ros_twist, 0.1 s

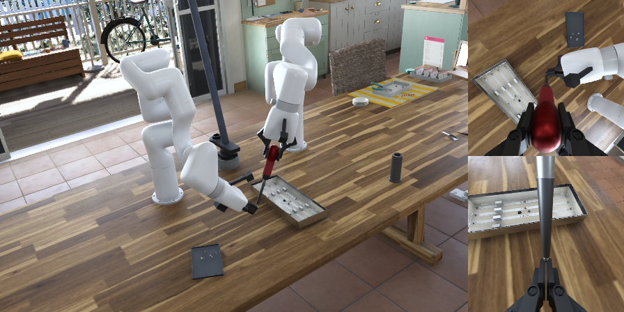R 431 -183 74, 19 69 -70, 97 -26 1, 2. L 454 -88 266, -8 -33 -94, -55 -77 32, 35. Camera 1476 -857 920, -76 46 -46, 55 83 -8

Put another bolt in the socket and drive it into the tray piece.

right_twist: {linear: {x: 0.001, y: 0.004, z: 0.015}, angular: {x: 0.00, y: 0.00, z: 0.00}}
right_gripper: {position: 0.000}
left_twist: {linear: {x: 0.000, y: 0.000, z: 0.000}, angular: {x: 0.00, y: 0.00, z: 0.00}}
left_gripper: {position: 0.000}
